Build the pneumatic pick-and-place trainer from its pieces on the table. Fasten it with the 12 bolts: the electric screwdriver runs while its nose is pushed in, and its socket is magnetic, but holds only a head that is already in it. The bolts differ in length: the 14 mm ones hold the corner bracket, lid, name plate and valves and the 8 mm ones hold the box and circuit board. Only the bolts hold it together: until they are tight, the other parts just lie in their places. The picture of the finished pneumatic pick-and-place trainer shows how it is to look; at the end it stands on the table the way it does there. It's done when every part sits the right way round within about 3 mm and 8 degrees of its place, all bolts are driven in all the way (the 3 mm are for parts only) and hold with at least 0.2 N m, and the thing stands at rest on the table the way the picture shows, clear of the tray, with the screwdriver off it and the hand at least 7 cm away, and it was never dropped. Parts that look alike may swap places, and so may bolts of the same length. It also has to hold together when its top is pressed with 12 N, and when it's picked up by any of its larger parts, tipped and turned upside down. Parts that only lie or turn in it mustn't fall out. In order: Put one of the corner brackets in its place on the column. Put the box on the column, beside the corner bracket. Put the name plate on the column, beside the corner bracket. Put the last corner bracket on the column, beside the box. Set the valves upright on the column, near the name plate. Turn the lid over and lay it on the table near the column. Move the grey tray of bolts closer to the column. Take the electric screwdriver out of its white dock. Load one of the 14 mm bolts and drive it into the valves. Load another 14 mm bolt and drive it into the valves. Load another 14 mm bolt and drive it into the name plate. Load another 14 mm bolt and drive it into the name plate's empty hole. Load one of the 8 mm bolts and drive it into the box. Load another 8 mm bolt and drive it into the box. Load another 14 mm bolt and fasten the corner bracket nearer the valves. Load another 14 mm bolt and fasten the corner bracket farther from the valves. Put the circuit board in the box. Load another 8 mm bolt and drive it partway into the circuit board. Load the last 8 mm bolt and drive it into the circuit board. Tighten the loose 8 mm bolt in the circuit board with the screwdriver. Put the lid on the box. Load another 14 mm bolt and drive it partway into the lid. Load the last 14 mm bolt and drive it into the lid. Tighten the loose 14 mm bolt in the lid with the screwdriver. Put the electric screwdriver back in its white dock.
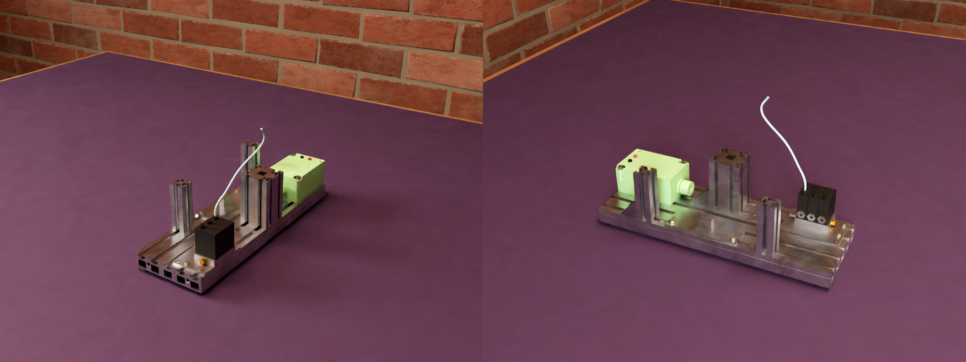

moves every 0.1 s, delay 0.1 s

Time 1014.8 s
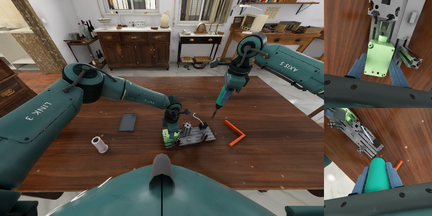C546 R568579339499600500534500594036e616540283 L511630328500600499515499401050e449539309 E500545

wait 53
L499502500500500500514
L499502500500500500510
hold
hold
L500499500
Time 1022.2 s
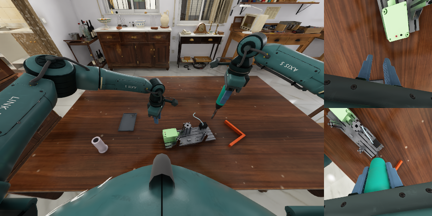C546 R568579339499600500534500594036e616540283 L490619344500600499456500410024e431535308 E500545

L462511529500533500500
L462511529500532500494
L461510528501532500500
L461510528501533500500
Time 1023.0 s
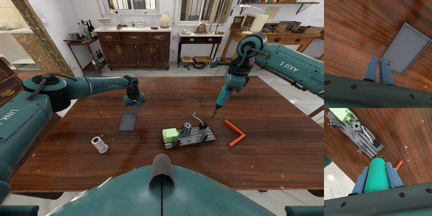C546 R568579339499600500534500594036e616540283 L458628368500600499402500481008e424547306 E500545

L478515516501520501500
L486514511501513500500
L493512506501507500500
L498510502
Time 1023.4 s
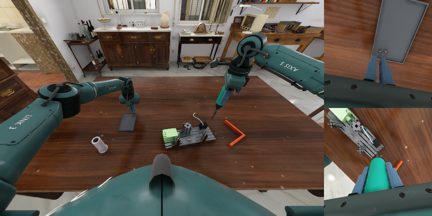C546 R568579339499600500534500594036e616540283 L451633373500600499400500501008e427552306 E500545

L500505501
hold
hold
hold
hold
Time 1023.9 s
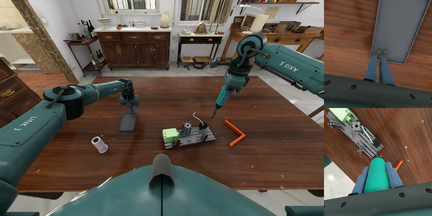C546 R568579339499600500534500594036e616540283 L451635373499600500400499502008e429554306 E500545

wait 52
L500500500500498500500
L500500500500494500500
L499500499500488500500
L498500498500480500500
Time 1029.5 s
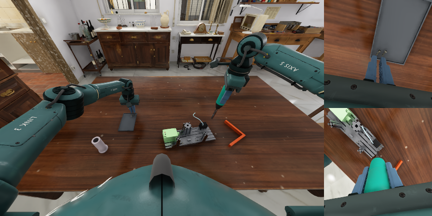C546 R568579339499600500534500594036e616540283 L451635373500600500400500494008e428554306 E500545

L498500498500472500500
L498500498500465500500
L498500498500461500500
L497500498500459500500e496494500
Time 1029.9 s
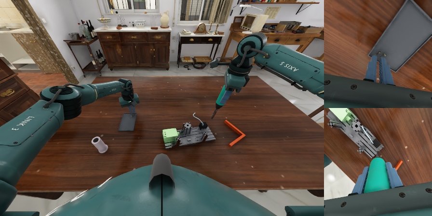C546 R568579339499600500534500594036e616540283 L450635372500600500414499449008e427553306 E500545

L497500497500459500500
L497499497500460500500
L497499497500459499503
L498500497500459499500
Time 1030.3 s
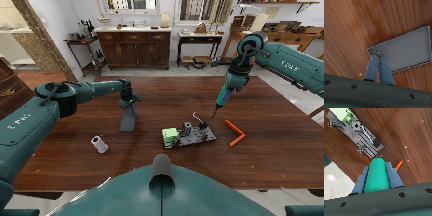C546 R568578339499600500534500594036e616540283 L449635371500600500457500410008e425550306 E500545

L497500498500459500500
L498500498500459500500
L497499497500459500500
L497500497500459500500
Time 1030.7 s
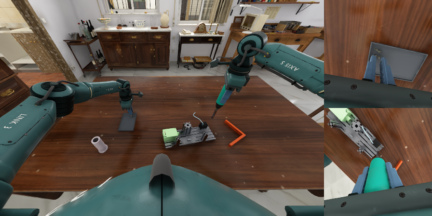C546 R568578339499600500534500594036e616540283 L448635370501600500516500401011e423549305 E500545

L497500497500459500500
L497500497500459500500
L498500497500461500500
L498500497500465500500
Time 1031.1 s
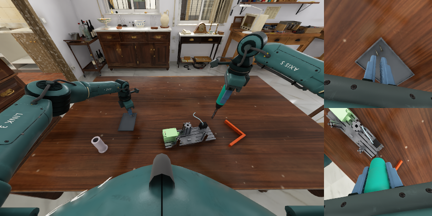C546 R568578339499600500534500594036e616540283 L446635369501600500562500422011e421548305 E500545

L499500498500471500500e500495500
L499500499500480500500
L500500499500489500500
L500500499500495500500
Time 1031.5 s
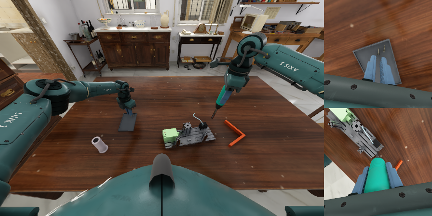C546 R568579339499600500534500594036e616540283 L446635368501600501587500451011e421548305 E500545

hold
hold
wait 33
L499502500
L499504500
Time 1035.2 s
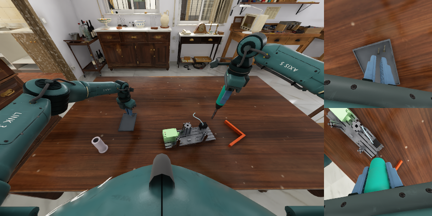C546 R568579339499600500534500594036e616540283 L446635368501600501587500452011e421548305 E500545

L500508500
L501511500
L500512500
L500510500
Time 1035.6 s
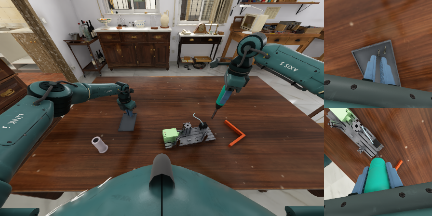C546 R568579339499600500534500594036e616540283 L446639368501600500587500451011e423551305 E500545

L500507500
L500505499
L500503500
L500502500500500500496
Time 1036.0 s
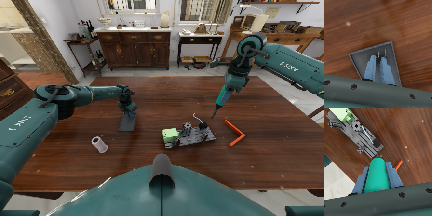C546 R568579339499600500534500594036e616540283 L446642368501600500587500452011e423552305 E500545

L500501500
hold
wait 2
L500498500
L500496500500499500500
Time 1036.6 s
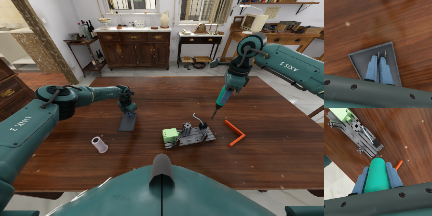C546 R568579339499600500534500594036e616540283 L446642368501600500587500452007e424553305 E500545

L499494498500496500500
L498493495500491500500
L497495492500484500500
L495497490500477500500
